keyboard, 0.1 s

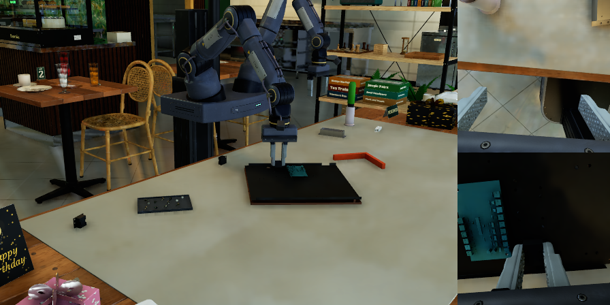R 165 506 1505, 0 100 0, -100 0 -3, 22. L 403 394 2169, 0 100 0, -66 0 -75, 110. Base. Camera 546, 0 30 95, 100 -1 0

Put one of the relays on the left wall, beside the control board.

R> f2 x22
